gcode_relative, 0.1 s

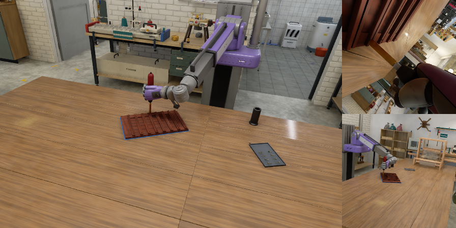R 570 -360 125, -78 -62 -10, 63 -75 -20, 0, tips 36 64 103, 19 32 73, 5 29 74, -9 26 68, -20 28 66. Base. Camera 1623 38 663, -83 -20 -52, -27 96 5

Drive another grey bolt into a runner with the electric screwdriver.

G4 P0
